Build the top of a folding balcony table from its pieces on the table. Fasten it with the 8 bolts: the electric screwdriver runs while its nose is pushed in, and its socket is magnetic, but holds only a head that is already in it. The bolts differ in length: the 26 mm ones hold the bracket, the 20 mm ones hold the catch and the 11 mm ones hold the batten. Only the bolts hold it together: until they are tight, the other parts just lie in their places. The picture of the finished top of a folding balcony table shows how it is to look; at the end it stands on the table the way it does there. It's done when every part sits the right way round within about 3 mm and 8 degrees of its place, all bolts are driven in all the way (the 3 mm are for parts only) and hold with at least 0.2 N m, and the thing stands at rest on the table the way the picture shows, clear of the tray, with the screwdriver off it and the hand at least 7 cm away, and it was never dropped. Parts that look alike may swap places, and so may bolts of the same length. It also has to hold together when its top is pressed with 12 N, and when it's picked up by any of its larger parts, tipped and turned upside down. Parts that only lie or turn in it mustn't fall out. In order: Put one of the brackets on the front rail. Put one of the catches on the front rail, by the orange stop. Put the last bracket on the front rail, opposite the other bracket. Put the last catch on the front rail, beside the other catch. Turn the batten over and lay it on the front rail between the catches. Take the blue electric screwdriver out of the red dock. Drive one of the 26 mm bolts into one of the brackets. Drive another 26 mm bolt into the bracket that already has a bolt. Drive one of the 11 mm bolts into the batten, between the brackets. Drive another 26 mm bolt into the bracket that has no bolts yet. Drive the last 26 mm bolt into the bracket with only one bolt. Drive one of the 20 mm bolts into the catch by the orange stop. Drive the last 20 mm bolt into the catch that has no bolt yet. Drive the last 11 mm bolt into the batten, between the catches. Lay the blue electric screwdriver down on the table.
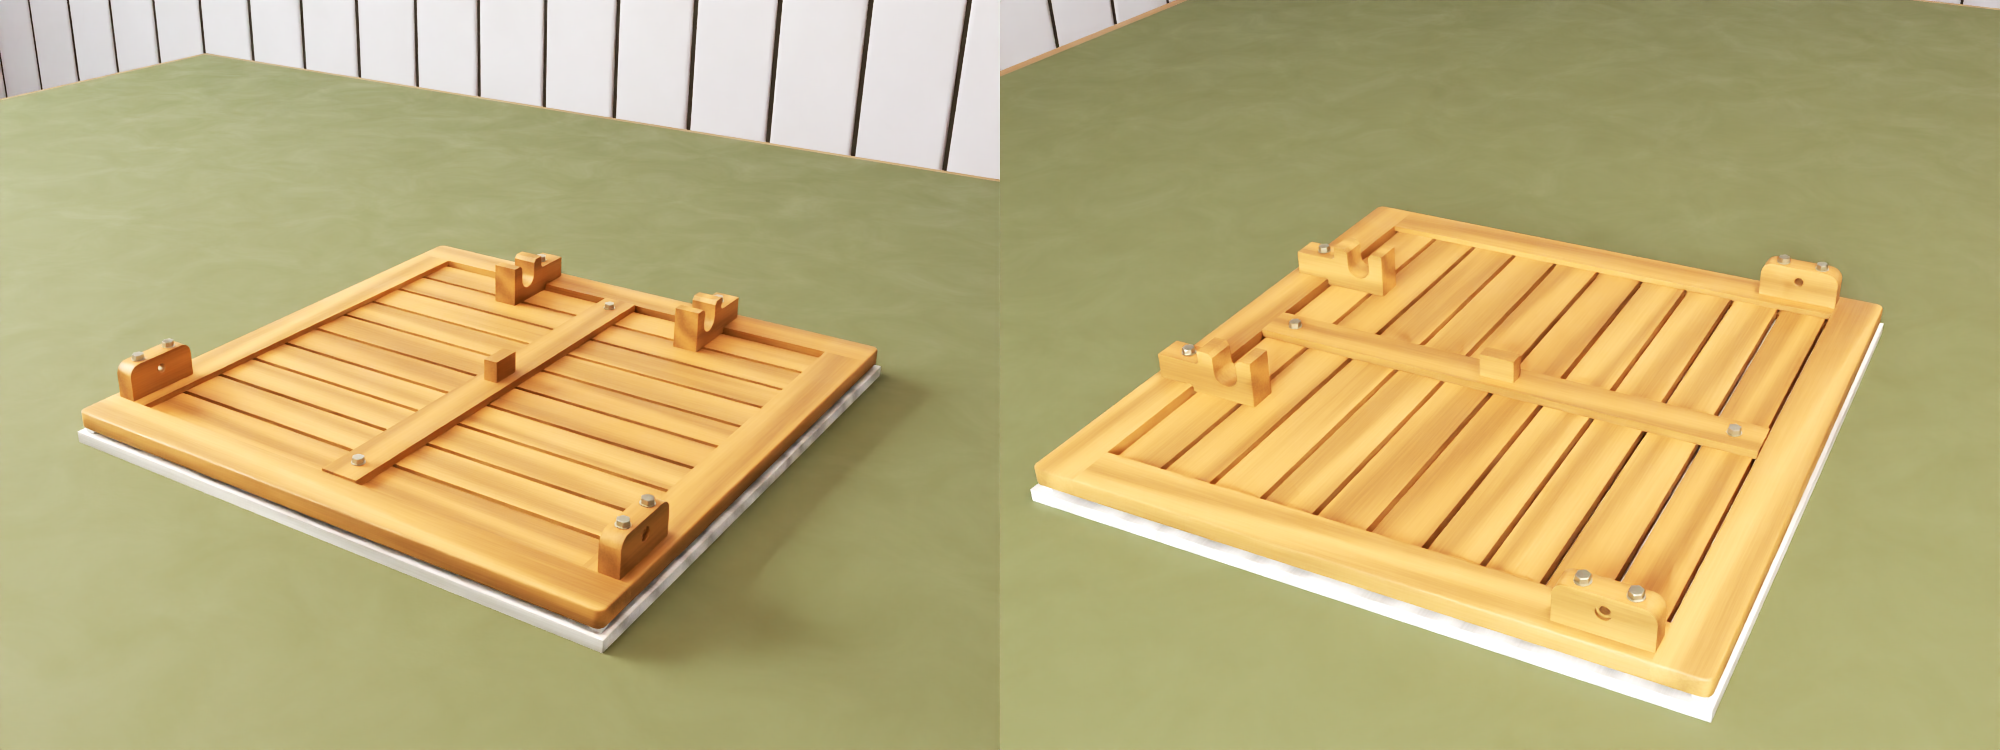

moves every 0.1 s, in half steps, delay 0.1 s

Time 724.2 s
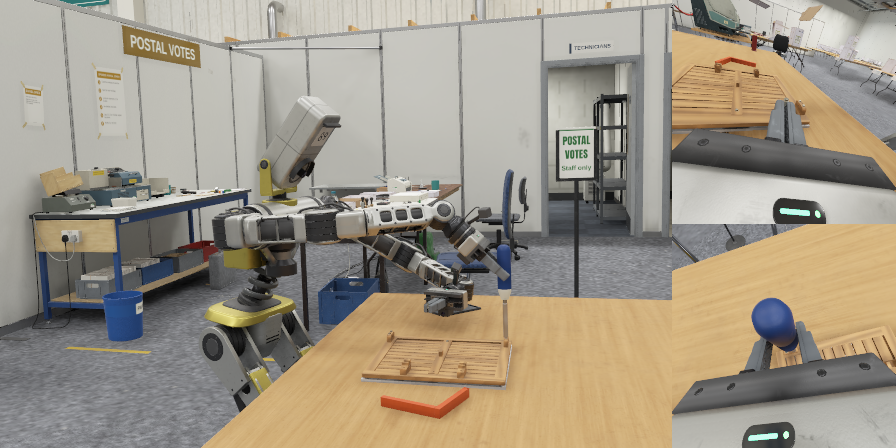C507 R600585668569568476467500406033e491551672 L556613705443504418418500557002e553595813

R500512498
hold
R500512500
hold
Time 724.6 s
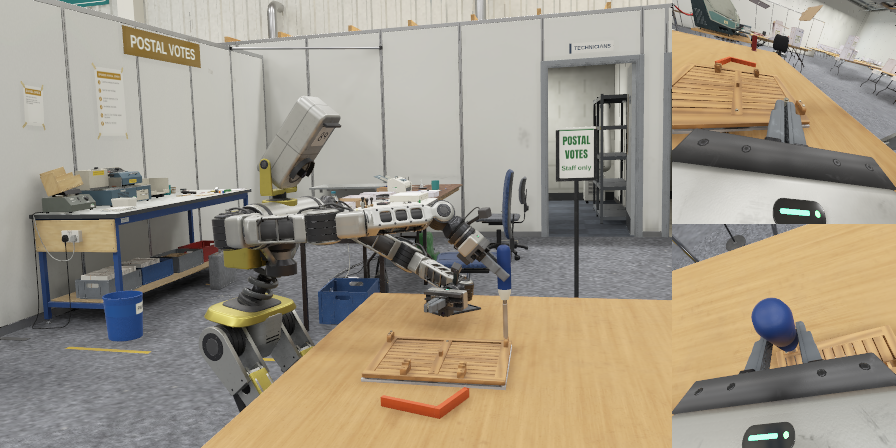C507 R600585668569568476467500406033e491551672 L556613705443504418418500557002e553595813

R500512502
hold
R500512500
hold
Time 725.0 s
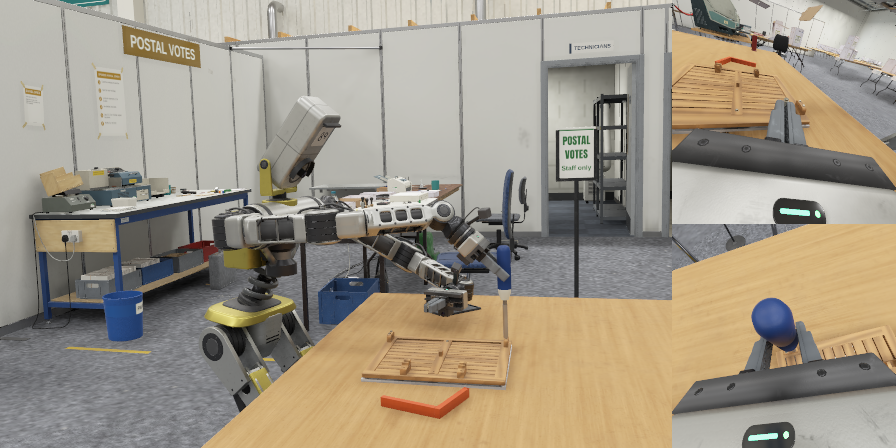C507 R600585668569568475467500406033e491551672 L556613705443504418418500557002e553595813

hold
hold
hold
hold
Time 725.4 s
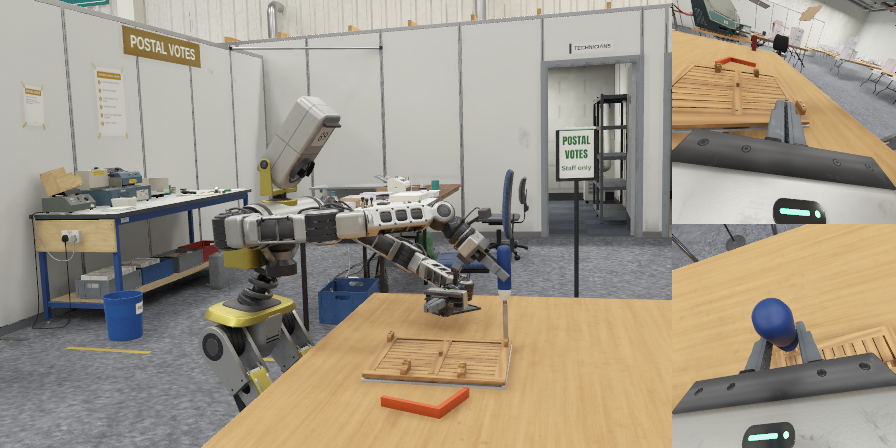C507 R600585668569568476467500406033e491551672 L556613705443504418418500557002e553595813

R500512500
hold
hold
hold
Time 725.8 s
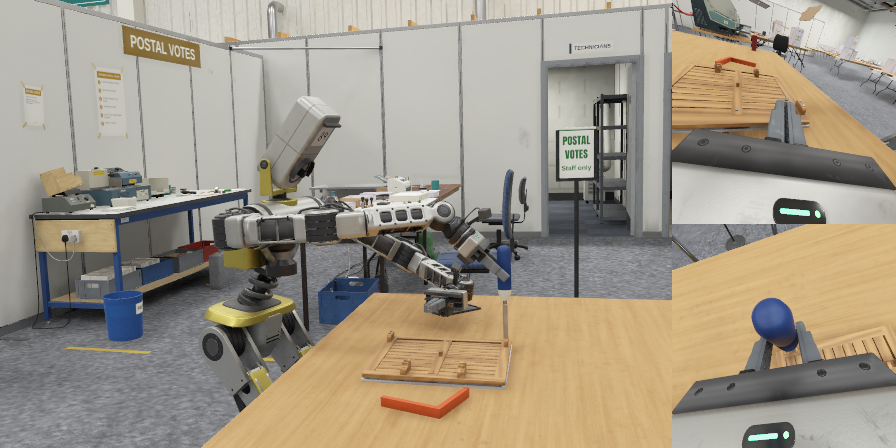C507 R600586668569568476467500406033e491551672 L556613705443504418418500557002e553595813

hold
hold
hold
hold
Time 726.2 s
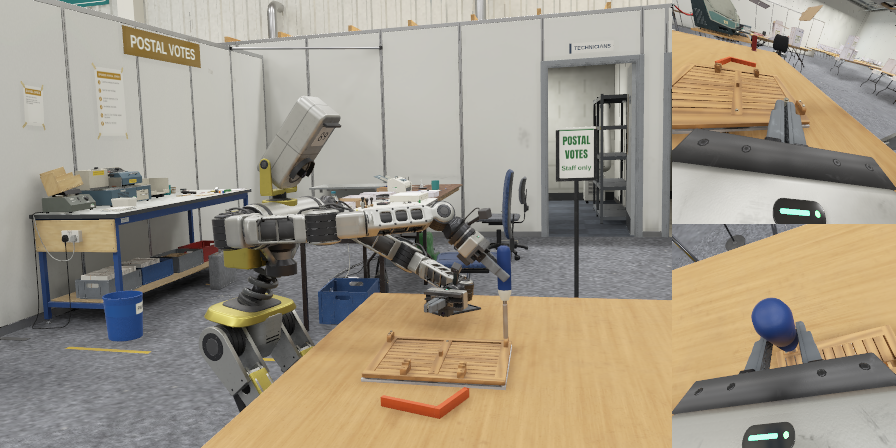C507 R600586668569568476467500406033e491551672 L556613705443504418418500557002e553595813

hold
hold
hold
hold
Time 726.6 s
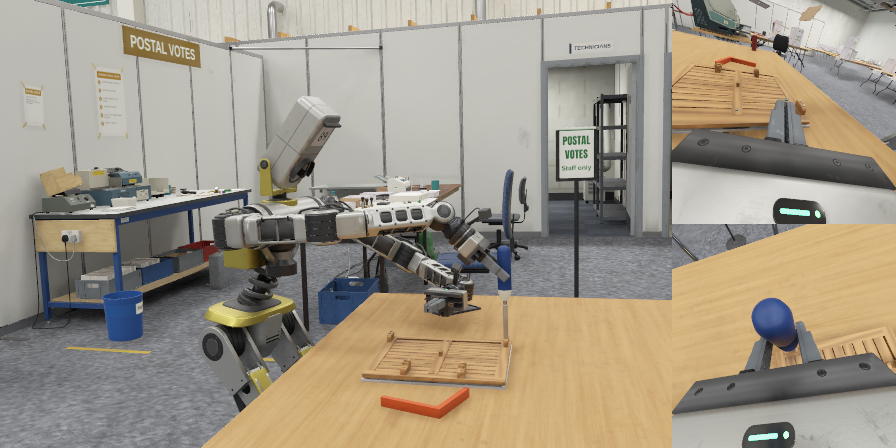C507 R600586668569568476468500405033e491552672 L556613705443504418418500557002e553595813

hold
hold
hold
hold
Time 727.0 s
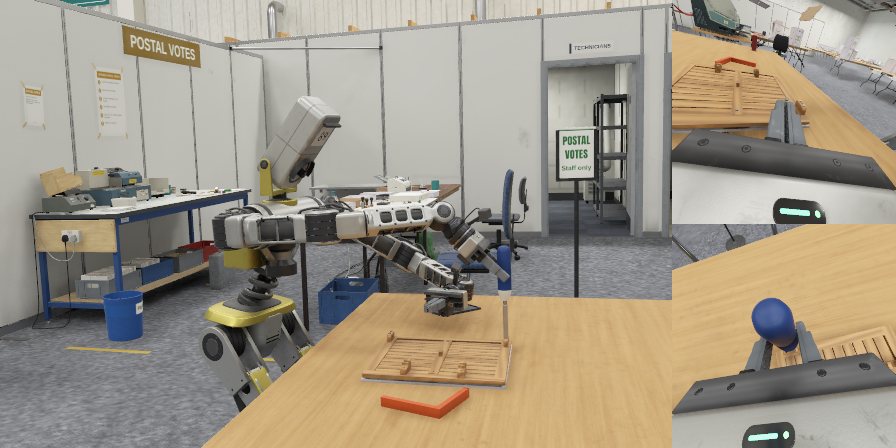C507 R600586668569568475467500406033e491551672 L556613705443504418418500557002e553595813

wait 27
R498508500
R500504500
R500502500
R499500506496500501500
R497500516488500498500
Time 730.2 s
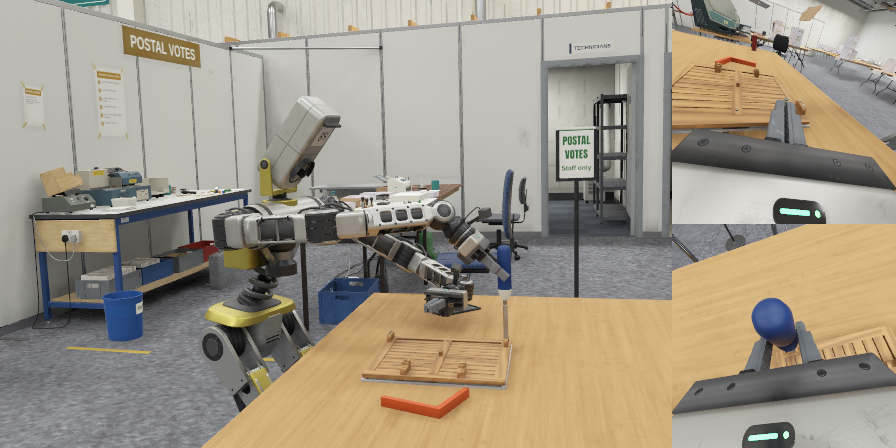C507 R600585668569568476467500406033e491551672 L556613705443504418418500557002e553595813

R493500525481500494500
R490502533477500491500
R489506535473500491500
R487508536471500490500
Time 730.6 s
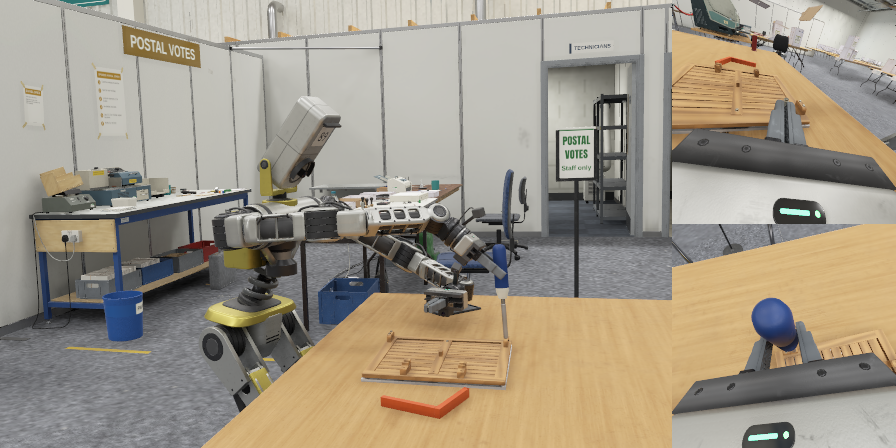C507 R598585673572560465466487407033e490550671 L556613705443504418418500557002e553595813

R488508532473500493500
R491506525481500494500
R495502515488500498500
R497496507494500499500
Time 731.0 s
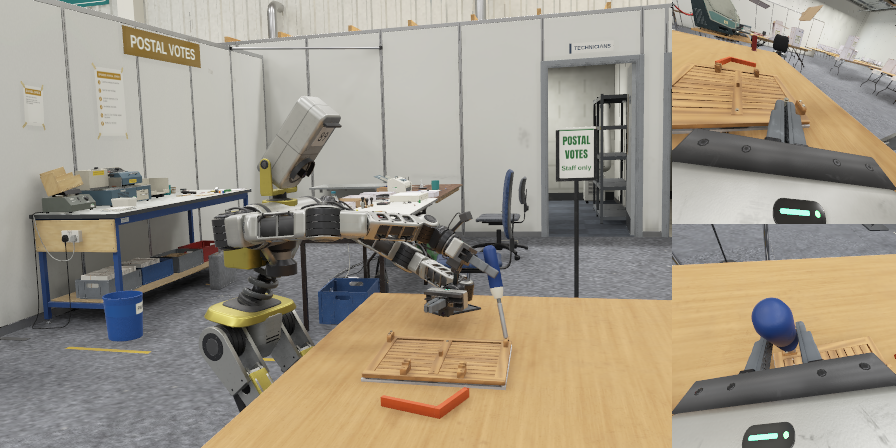C507 R596587679575550457465474410033e491549672 L556613705443504418418500557002e553595813

R497488504
R500480502
R502472500502500502500
R505468497506500503500
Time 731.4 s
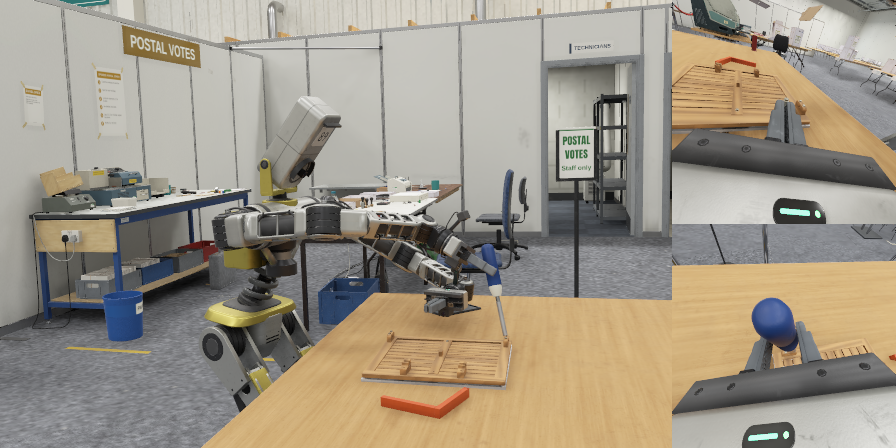C507 R596585680575548455465472411033e491548673 L556613705443504418418500557002e553595813

R511468488516500503500
R516474481523498507500
R519486473529498510500
R519496473533500510500
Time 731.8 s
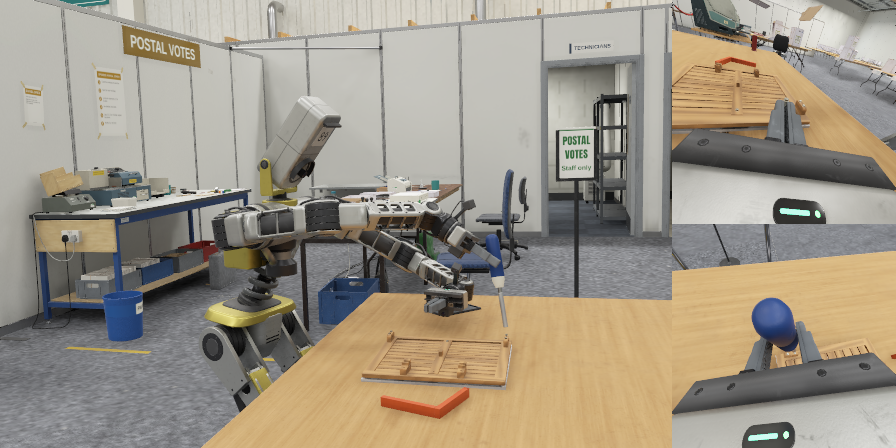C507 R598579678573556461466480408033e491546673 L556613705443504418418500557002e553595813

R516504479529500510500
R513506484521500506500
R508508491513500505500
R503506494508500502500
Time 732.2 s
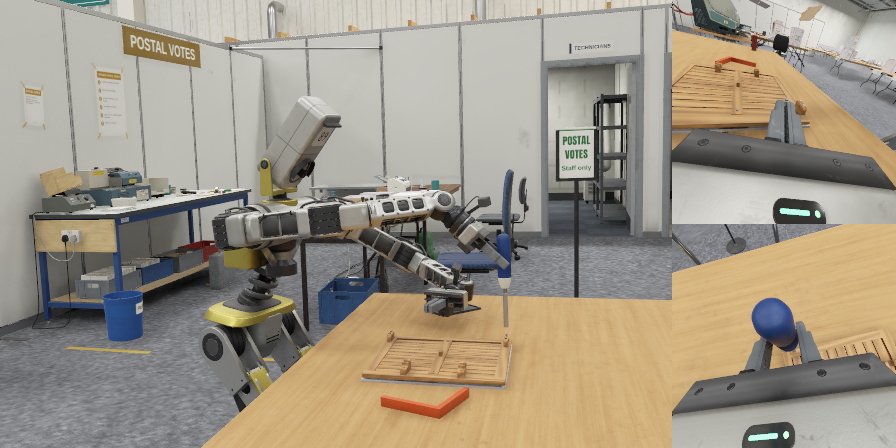C507 R602580673569568474467497405033e493548676 L556613705444504418418500557002e553595813

R500502498
hold
hold
hold
hold
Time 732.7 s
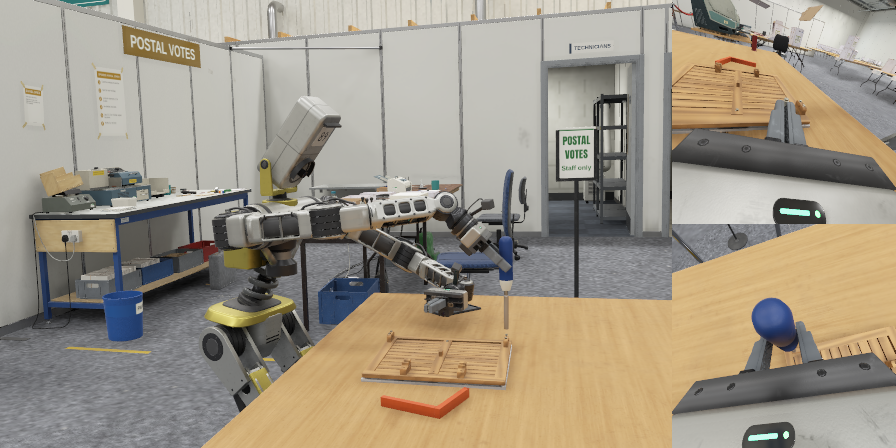C507 R602581672568569477467500405033e493549677 L556613705443504418418500557002e553595813

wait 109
R500500498
R500504498
R500508500
R498508502
R498508500
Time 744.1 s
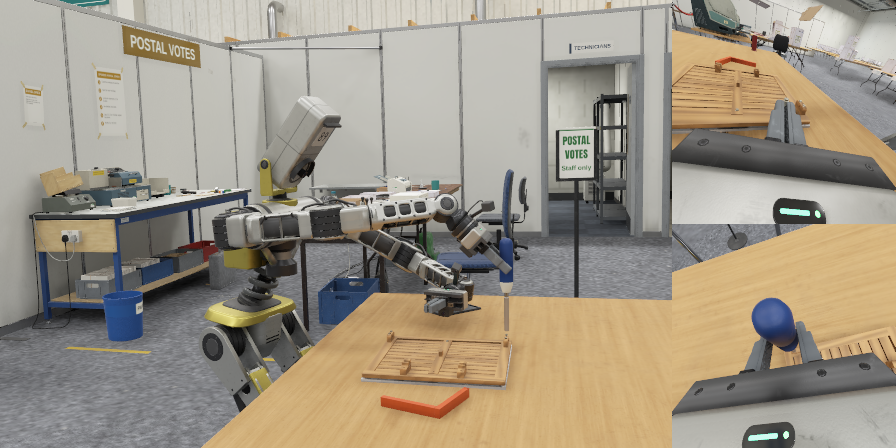C507 R602582672568569477467500405033e493549677 L556613705443504418418500557002e553595813

R500506500
R500504500
hold
hold
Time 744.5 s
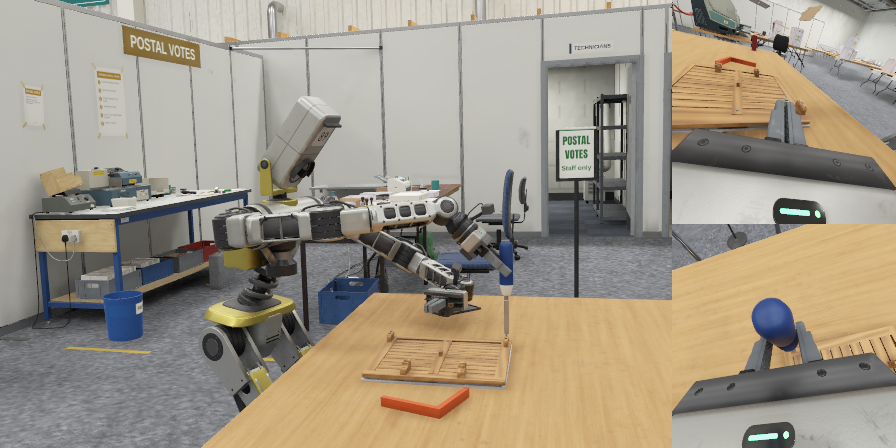C507 R602584672568569477468500405033e493550676 L556613705443504418418500557002e553595813

R500496500
hold
R500498500
R500504500
R498508500
R498510502
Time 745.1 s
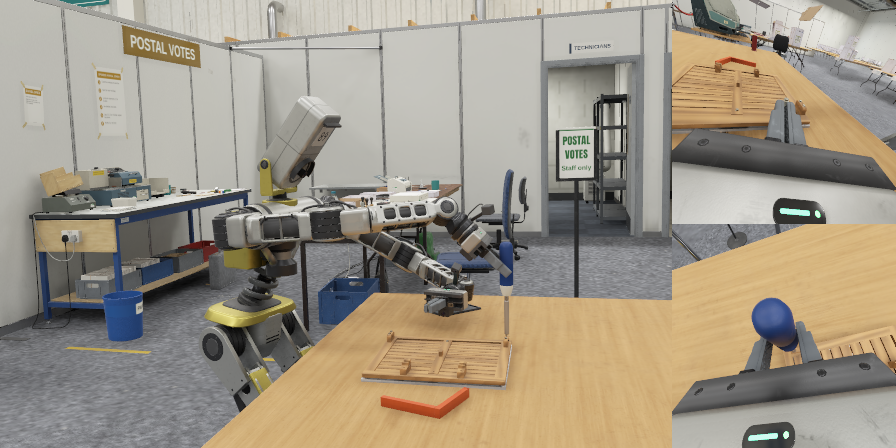C507 R602584672568569477468500405033e493550677 L556613705443504418418500557002e553595813

R498514502
R498516500
R498516500
R500514500
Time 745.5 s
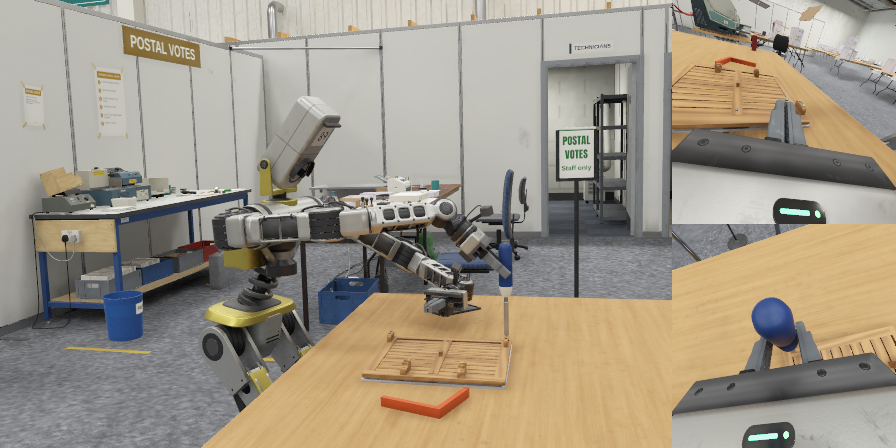C507 R602585672569568476468500405033e493551675 L556613705443504418418500557002e553595813

R500512500
hold
R498512502
hold
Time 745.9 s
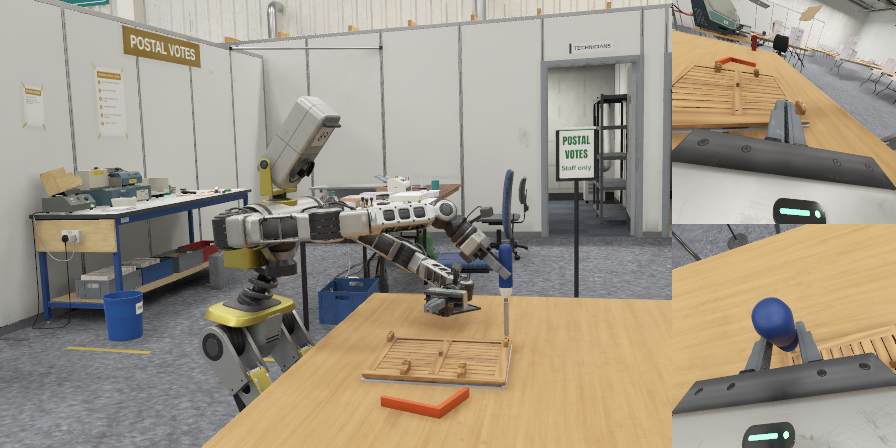C507 R602585672569568476468500405033e493551675 L556613705443504418418500557002e553595813

hold
R498512500
hold
hold
